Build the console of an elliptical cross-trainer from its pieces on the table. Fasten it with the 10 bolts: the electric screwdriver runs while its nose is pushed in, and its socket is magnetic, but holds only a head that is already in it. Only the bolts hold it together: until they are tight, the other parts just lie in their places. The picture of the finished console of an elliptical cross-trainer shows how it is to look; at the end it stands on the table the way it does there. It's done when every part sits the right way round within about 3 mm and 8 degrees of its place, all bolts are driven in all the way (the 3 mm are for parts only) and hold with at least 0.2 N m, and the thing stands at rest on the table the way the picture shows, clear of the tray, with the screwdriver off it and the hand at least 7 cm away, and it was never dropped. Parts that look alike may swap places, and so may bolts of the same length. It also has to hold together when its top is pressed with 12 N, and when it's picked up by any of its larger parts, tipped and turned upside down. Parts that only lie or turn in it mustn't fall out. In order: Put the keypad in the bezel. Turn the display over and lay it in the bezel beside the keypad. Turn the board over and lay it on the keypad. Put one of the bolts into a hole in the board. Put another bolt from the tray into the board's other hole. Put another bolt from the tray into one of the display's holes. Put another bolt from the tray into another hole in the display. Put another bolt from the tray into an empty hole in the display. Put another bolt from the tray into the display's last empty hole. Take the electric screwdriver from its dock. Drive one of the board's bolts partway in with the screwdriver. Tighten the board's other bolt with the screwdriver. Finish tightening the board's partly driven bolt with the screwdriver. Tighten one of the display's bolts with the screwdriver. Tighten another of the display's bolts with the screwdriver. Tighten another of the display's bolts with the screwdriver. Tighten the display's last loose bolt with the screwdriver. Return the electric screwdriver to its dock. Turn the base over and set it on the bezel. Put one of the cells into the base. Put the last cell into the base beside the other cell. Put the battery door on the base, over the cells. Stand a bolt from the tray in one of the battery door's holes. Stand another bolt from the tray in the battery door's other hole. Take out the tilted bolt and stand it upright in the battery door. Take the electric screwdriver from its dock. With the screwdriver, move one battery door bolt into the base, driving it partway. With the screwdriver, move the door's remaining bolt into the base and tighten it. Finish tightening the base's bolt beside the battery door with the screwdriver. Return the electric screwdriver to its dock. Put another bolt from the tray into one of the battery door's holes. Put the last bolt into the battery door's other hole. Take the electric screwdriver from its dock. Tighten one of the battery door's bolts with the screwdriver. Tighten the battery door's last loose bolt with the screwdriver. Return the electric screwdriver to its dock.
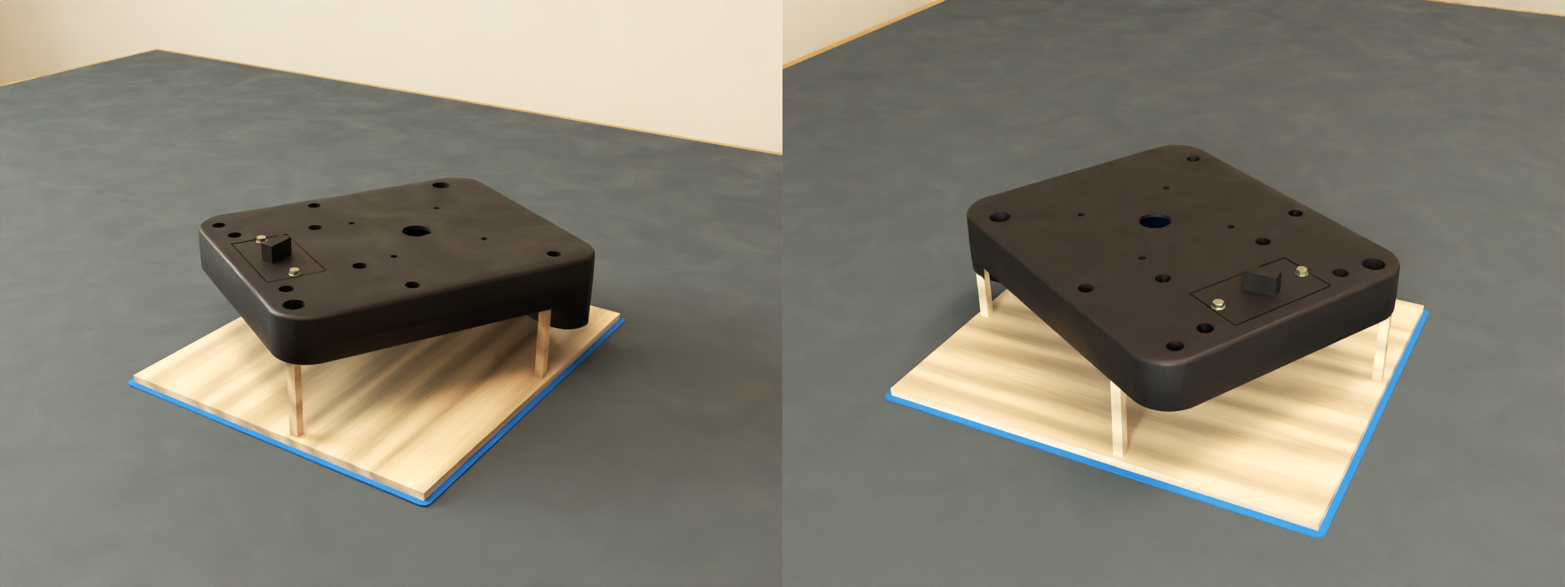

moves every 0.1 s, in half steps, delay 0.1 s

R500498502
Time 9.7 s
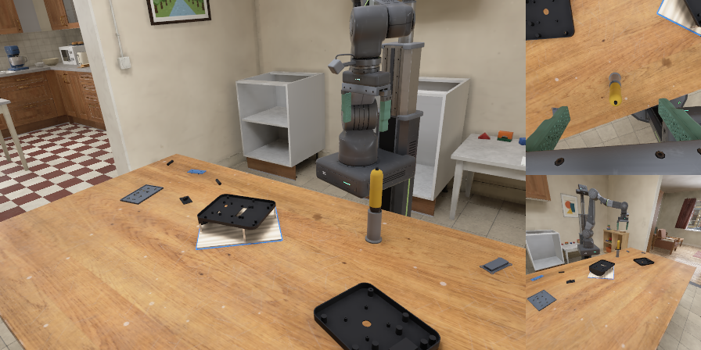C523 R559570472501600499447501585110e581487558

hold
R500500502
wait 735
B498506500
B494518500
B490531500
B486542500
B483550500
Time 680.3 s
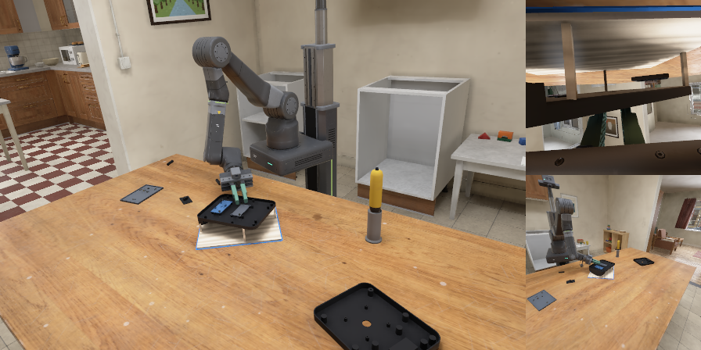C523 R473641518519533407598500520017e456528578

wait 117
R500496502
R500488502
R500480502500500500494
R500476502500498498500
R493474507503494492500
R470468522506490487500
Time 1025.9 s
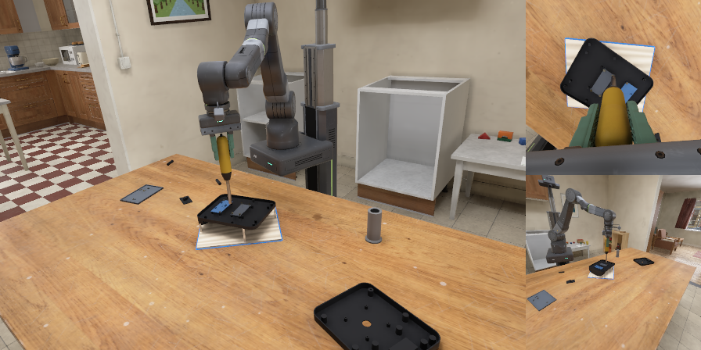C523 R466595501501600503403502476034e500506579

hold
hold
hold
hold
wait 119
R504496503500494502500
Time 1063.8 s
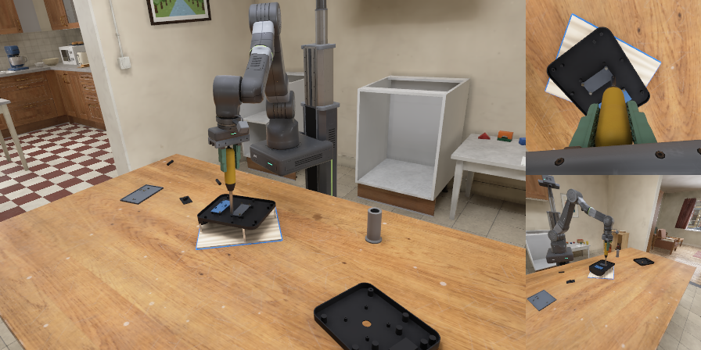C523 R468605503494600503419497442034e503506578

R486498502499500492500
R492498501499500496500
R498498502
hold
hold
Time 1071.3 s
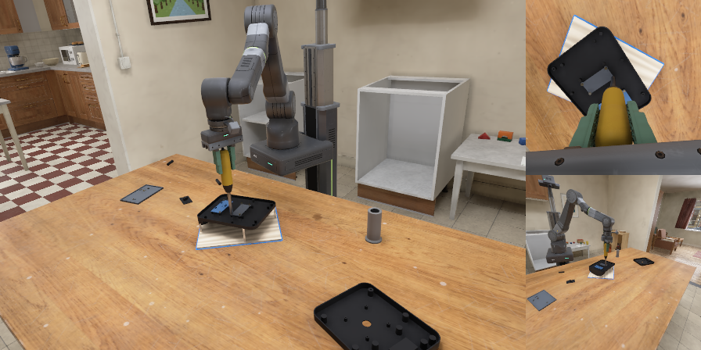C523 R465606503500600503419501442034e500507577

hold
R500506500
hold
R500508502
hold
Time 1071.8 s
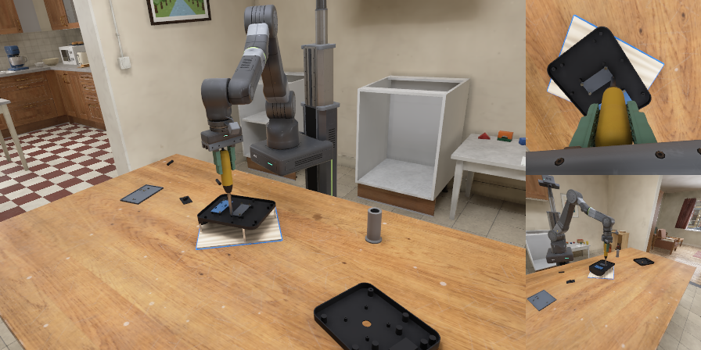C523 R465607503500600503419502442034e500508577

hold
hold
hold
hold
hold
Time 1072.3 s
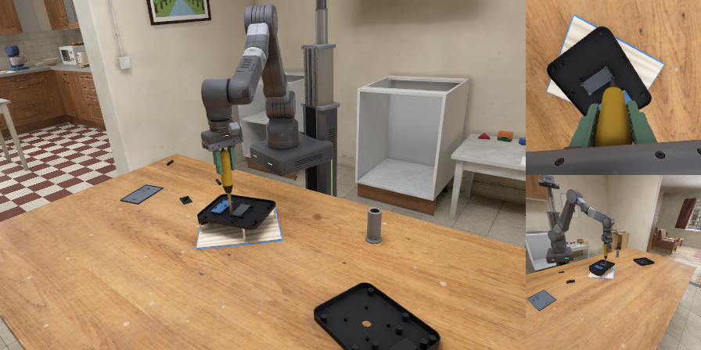C523 R465607503500600503419501442034e500508577

hold
hold
hold
R500508502
hold
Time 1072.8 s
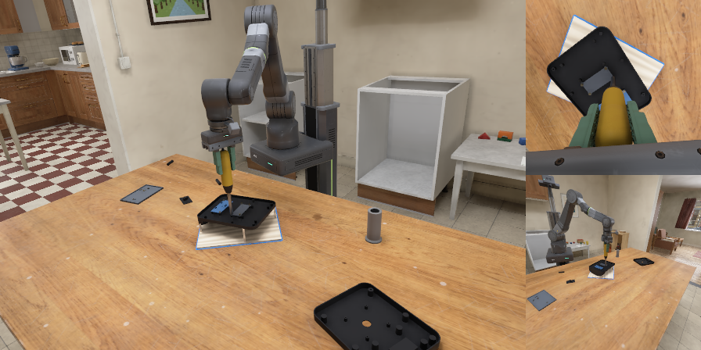C523 R465607503500600503419501442034e500508577

hold
hold
hold
hold
hold
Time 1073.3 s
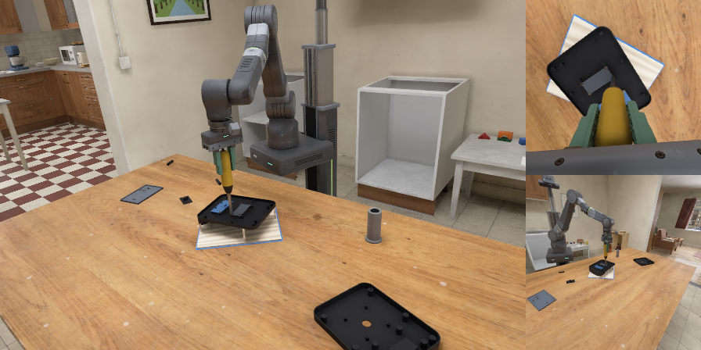C523 R465607503500600503419501441034e500508577

hold
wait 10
R500504500500496500500
R500498500500494500500
R502496502498494500500
R501496504
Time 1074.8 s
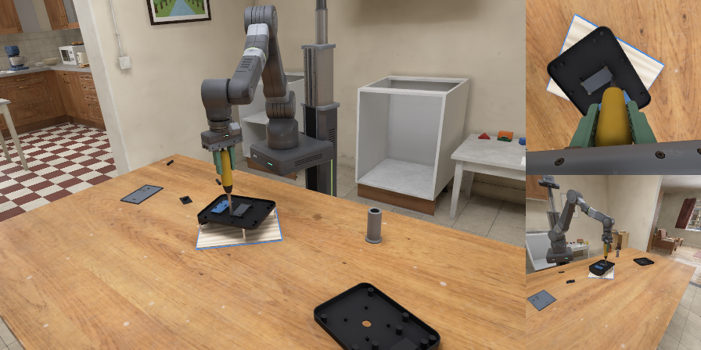C523 R465606502500600503420502440034e500508577

hold
R500498502
R500496502
hold
R500494502
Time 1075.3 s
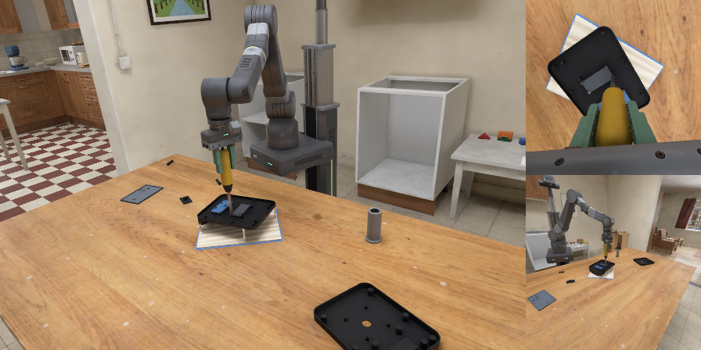C523 R465606503500600503421502439034e500507577

R500492502
R500488502
R502482502
R502478502
R500478502
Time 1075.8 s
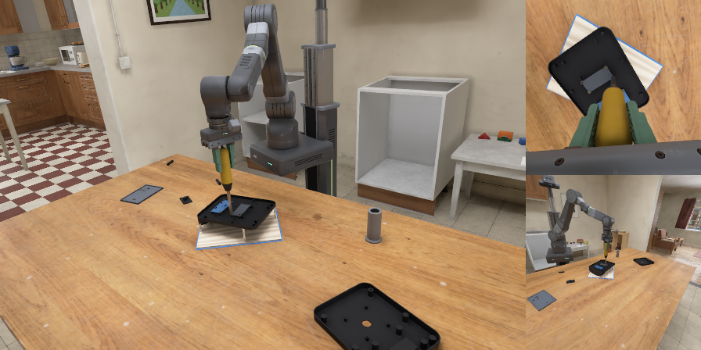C523 R465604502500600502421501439034e500507578

R500476500
R502474498
R506476499
R506482499
R502488500
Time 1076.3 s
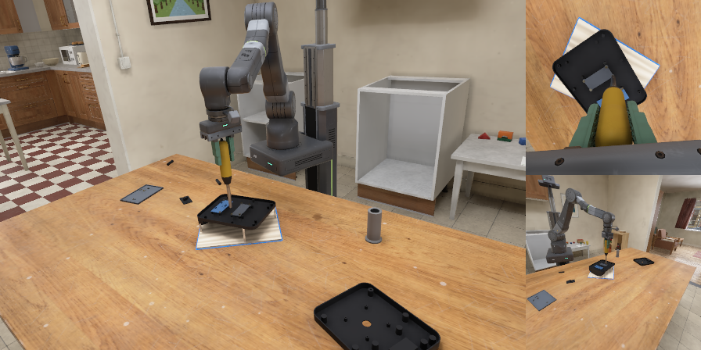C523 R466599502500600502421501439034e500506579

hold
hold
R502496502
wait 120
R501494504500498500500
R505488507500492500500
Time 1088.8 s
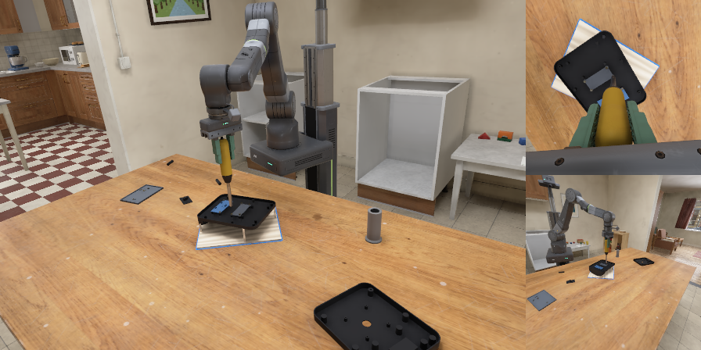C523 R466598501500600502421501438034e500505580

R508484511500486500500
R512488514500486500500
R514494514500488500500
R516496515498488500500
R516494517498488500500
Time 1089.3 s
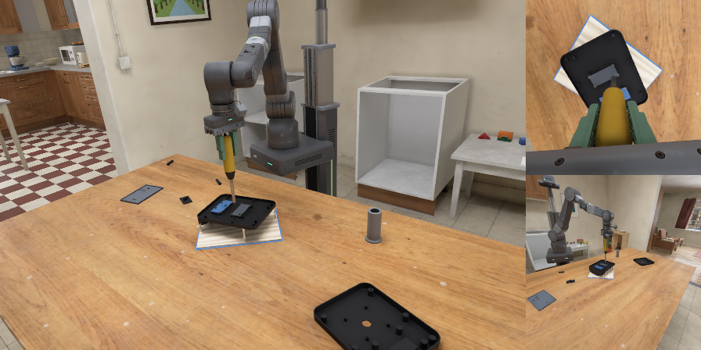C523 R469596504500600502429501430034e502503582

R514496516500490500500
R514496516500490500500
R516496517500488500500
R515494519500488500500
R516498517500488500500
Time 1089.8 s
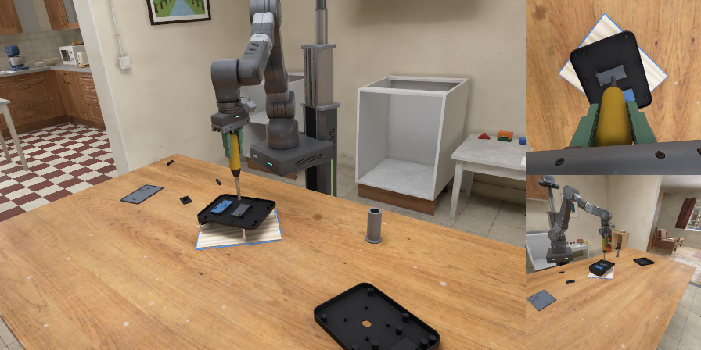C523 R473596508500600502437501422034e504501586

R514498514500488500500
R514496516500488500500
R516494517498488500500
R516496517498490500500
R516496517500490500500
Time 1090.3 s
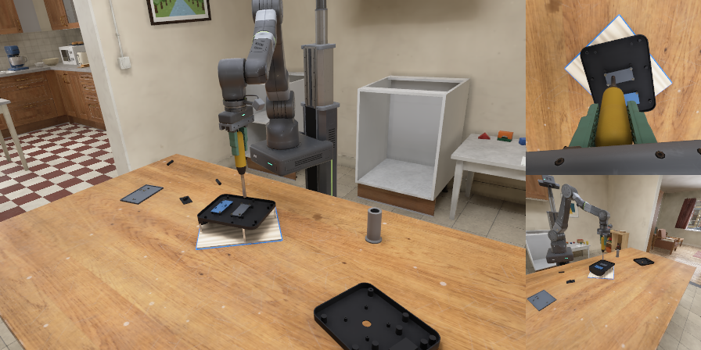C523 R477596512500600501447500415034e506498590

R516496517500488500500
R514496514500488500500
R512496512500490500500
R509496509500494500500
hold
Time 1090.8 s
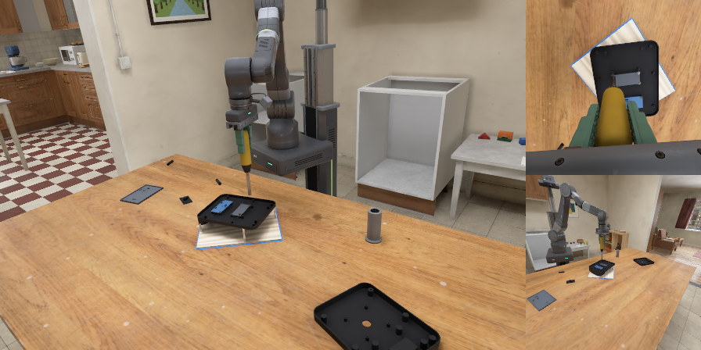C523 R481596515499600501455500411034e508496593

hold
hold
R499496504
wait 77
R497498504
R493504505
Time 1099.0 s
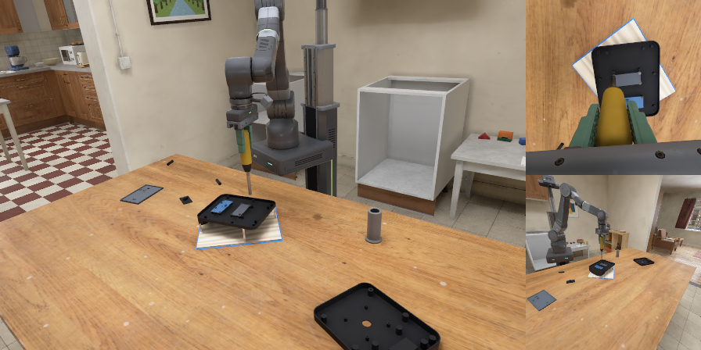C523 R481596515499600501456501410034e508496594

R491512505
R493518503
R497520504
R502520502
R502518500
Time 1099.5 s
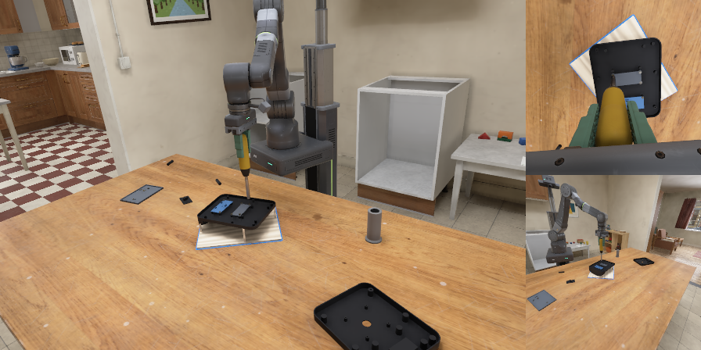C523 R479600516499600501456501410034e507497592

R500514500
R500506500
R500500502
hold
hold
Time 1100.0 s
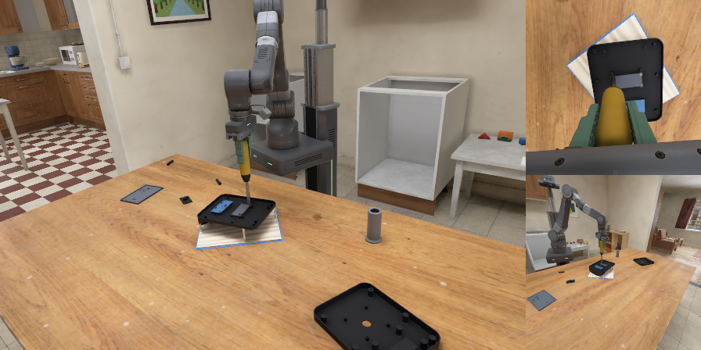C523 R479604515499600501456500410034e507498590

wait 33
R501496504
hold
R499496506
R499498504
hold
hold
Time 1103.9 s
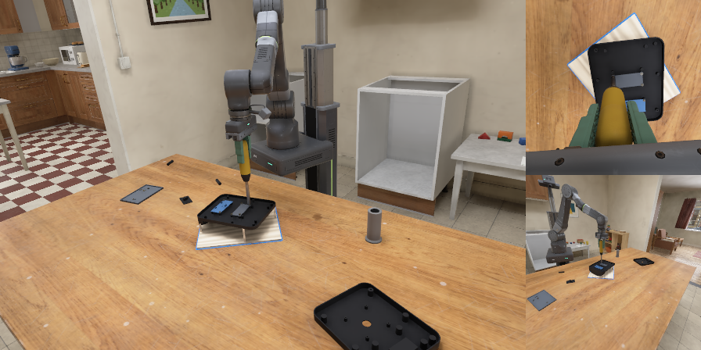C523 R479604516499600501456500410034e507498590

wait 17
R501496504
hold
hold
R500496502
hold
hold
hold
hold
hold
hold
R501498504
R501502504
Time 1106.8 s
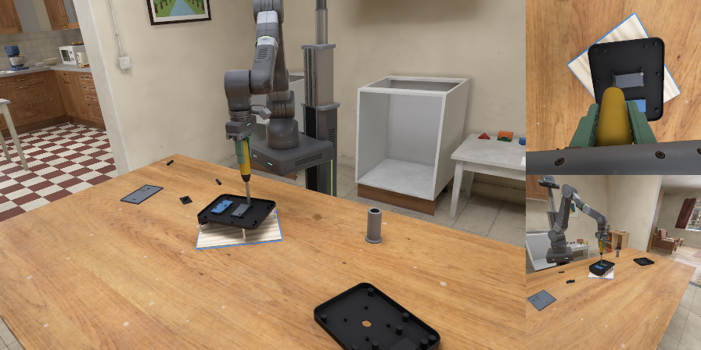C523 R479604516499600501456500410034e507498590

hold
hold
hold
hold
hold
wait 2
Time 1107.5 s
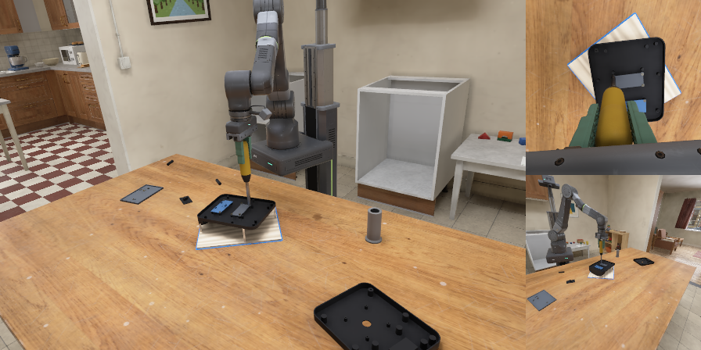C523 R479605516499600501456500410034e507498590

hold
hold
R499498504
hold
hold
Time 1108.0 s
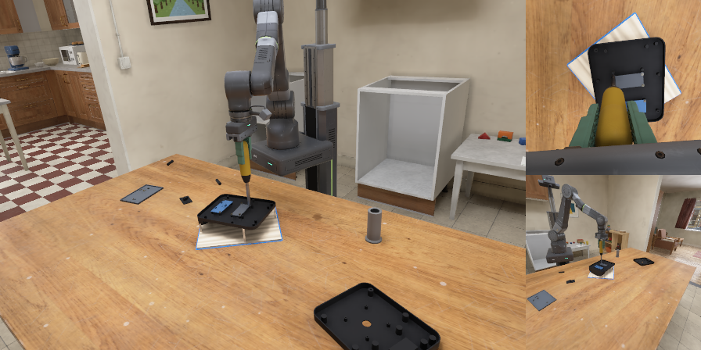C523 R479605516499600500456500410034e507498590

hold
hold
R502498502500506502500
R502498502500522502500
R500498502500532500500
R498498502500536500500
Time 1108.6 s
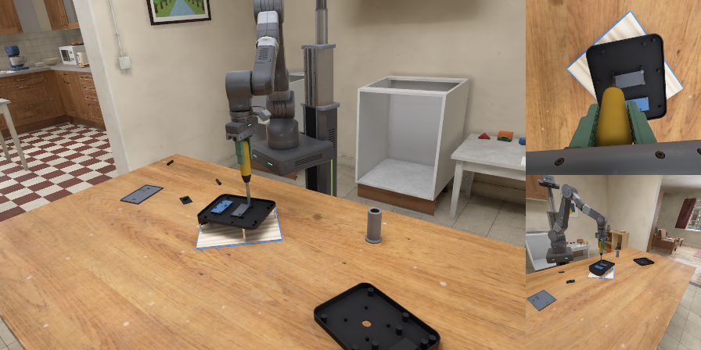C523 R479605516499600500446500416034e507498590

R498498502502536500500
R498498502502536500500
R497498504500536500500
R499498504500536500500
R500498502502534502500
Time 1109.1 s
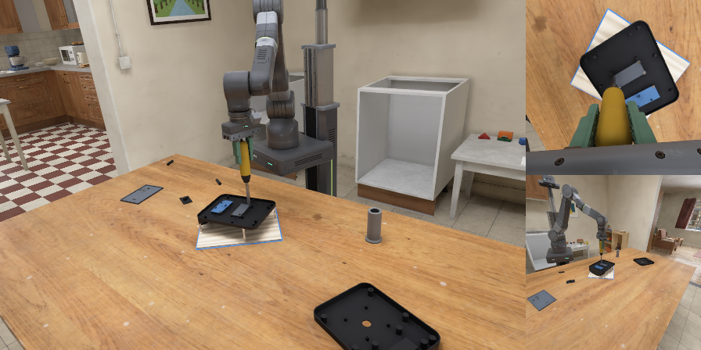C523 R479605516500600501420501440034e506498589

R500498502502534502500
R499498504502528502500
R499498504500514500500
hold
R499498504502500502500
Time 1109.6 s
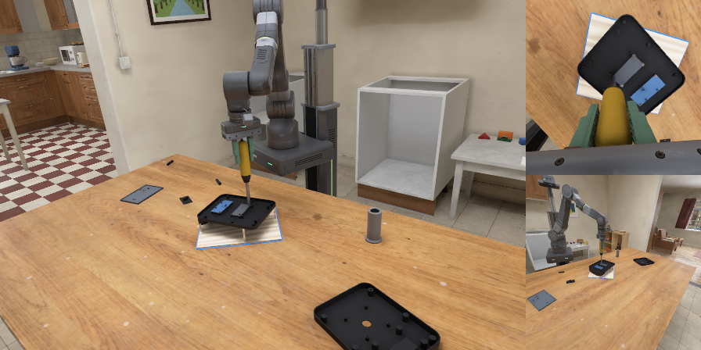C523 R479605516501600501408501460034e506498589

hold
hold
hold
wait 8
R499500504
R500502502
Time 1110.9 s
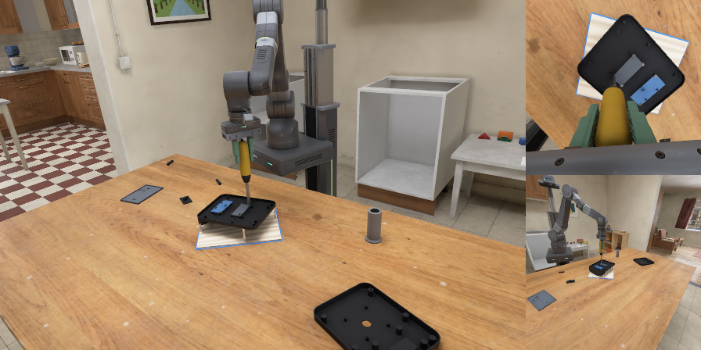C523 R479605516500600501409501460034e506498589

R500504502
R498506502
hold
R499506504
R499506504
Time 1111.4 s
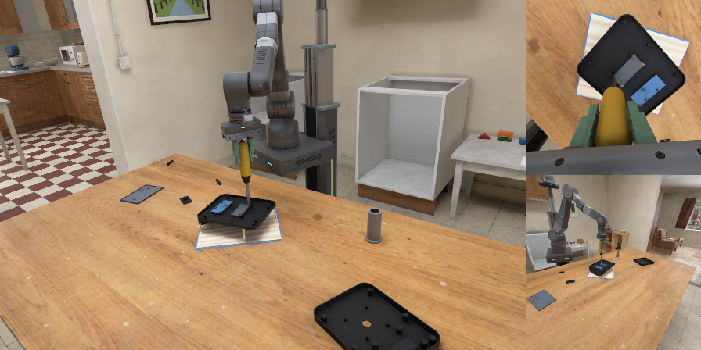C523 R479605516501600501409501460034e506499589

hold
hold
R498506502
hold
R499506504
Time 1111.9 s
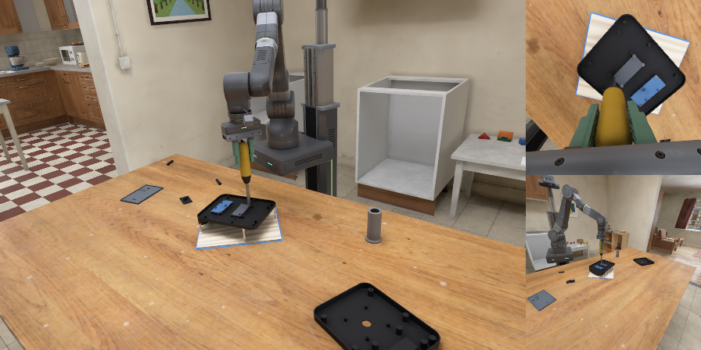C523 R479606516501600501409501460034e506499589

R499506504
hold
hold
R497506504
R497508504
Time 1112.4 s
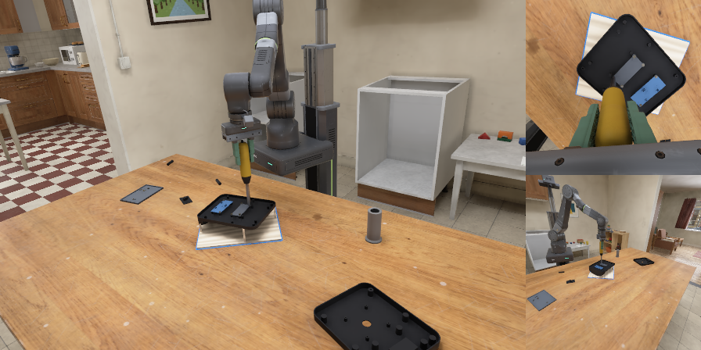C523 R479606516500600501409501460034e506499588

hold
hold
hold
hold
hold
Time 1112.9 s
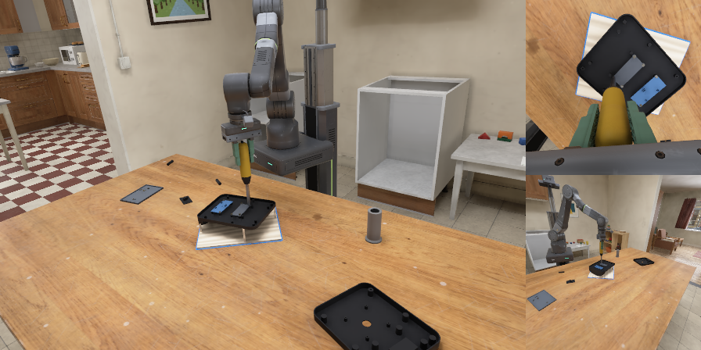C523 R479606516501600501409501460034e506499588

R499508504
hold
hold
hold
hold
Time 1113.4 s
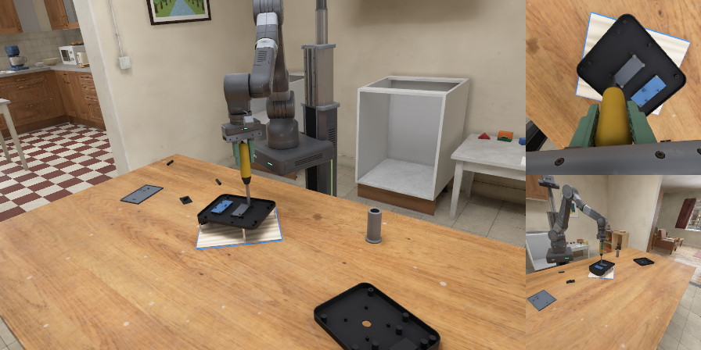C523 R479607516500600501409501460034e506499588

hold
hold
R497508504
hold
hold
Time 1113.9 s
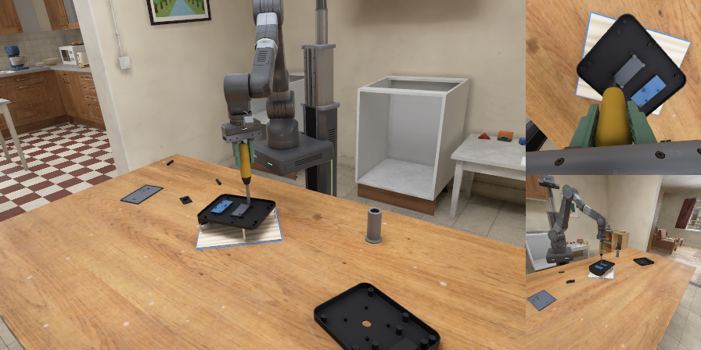C523 R479607516500600501409501460034e506499588

hold
hold
hold
hold
hold
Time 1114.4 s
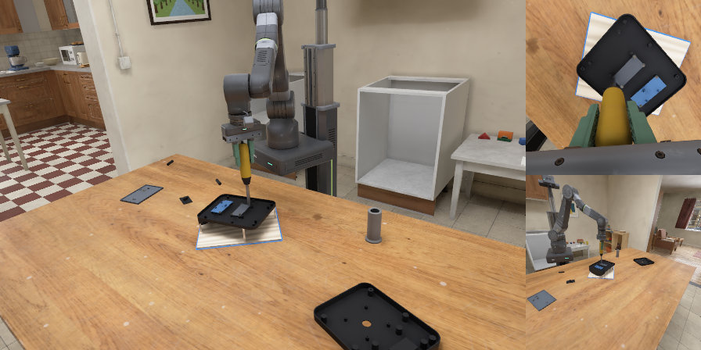C523 R479607516501600501409501459034e506499588

hold
R499508504
hold
hold
hold
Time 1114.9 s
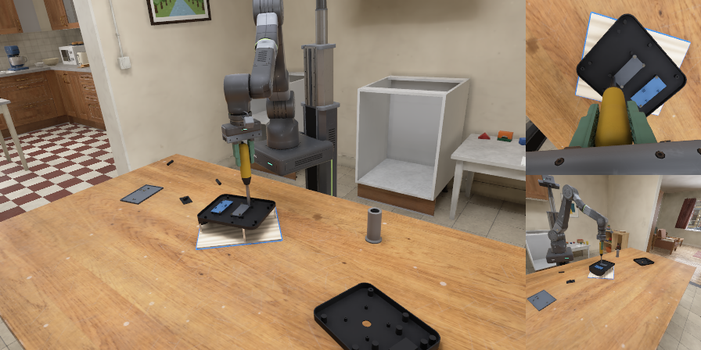C523 R479607516500600501409501459034e506499588

hold
hold
hold
R497508504
hold
hold
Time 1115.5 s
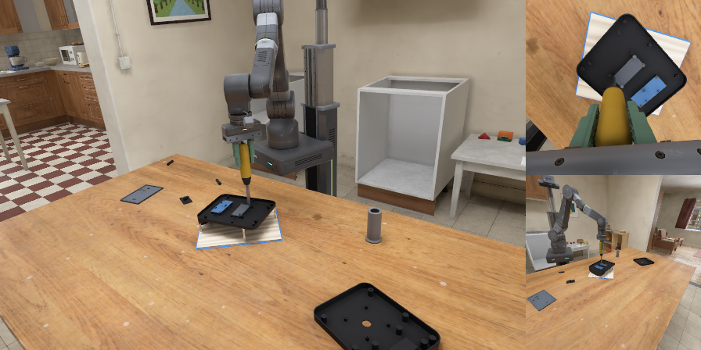C523 R479607516500600501409501460034e506499588

hold
hold
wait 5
R499506504502498500500
R500500502502494500500
R500496502
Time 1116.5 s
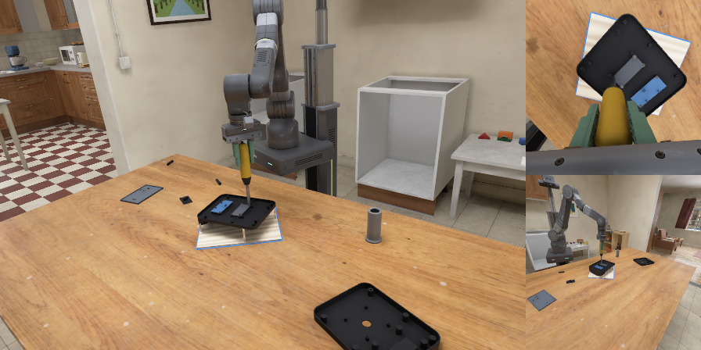C523 R479607516501600501409501459034e506499588

R499498504500498502500
R499498504
R500498502
R500496502
hold
